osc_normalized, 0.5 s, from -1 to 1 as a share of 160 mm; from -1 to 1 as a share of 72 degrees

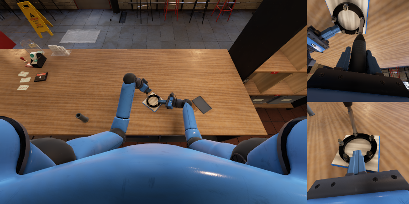R 526 -53 37, 33 83 -44, 93 -36 1, 0. L 569 43 166, 33 -39 -86, 77 64 0, 38. Base. Head 0 62. Camera 92 0 846, 47 0 -88, 0 -100 0

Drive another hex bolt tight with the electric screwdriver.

[-0.002, 0.004, 0.000, 0.000, 0.000, 0.000, 1.00, -0.001, 0.000, 0.002, 0.000, 0.000, 0.000, 0.46, 0.000, 0.000, 0.000, 0.000, 0.000]
